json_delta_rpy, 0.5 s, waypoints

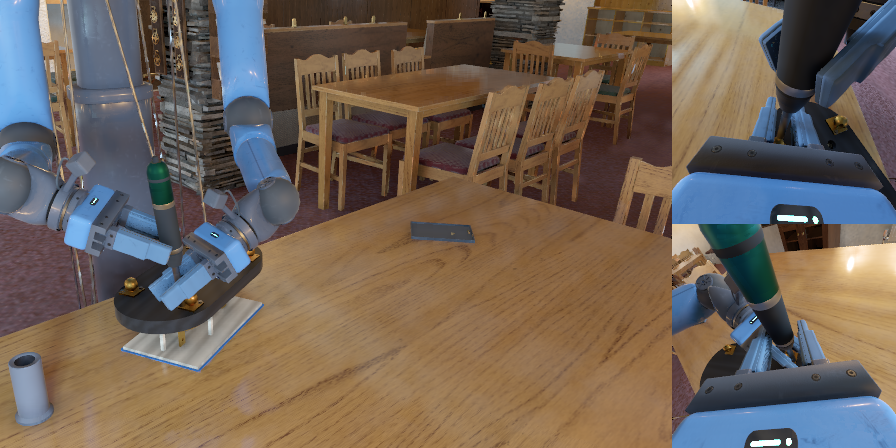R 523 -130 212, 52 77 -37, 78 -61 -16, 38. L 525 -137 134, 9 -89 -45, -99 -11 1, 24. Base. Camera 1291 -403 573, -74 55 -38, 58 81 3

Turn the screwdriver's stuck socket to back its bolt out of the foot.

{"right": {"position": {"x": 2.5, "y": -1.0, "z": -1.9}, "rotation": {"roll": -0.2, "pitch": 0.3, "yaw": -0.3}, "grip": 0.39}, "left": {"position": {"x": -5.0, "y": -0.5, "z": 0.3}, "rotation": {"roll": -1.2, "pitch": 2.4, "yaw": -17.4}}, "base": {"forward": -0.1, "left": 0.2, "turn_left": 0.0}}
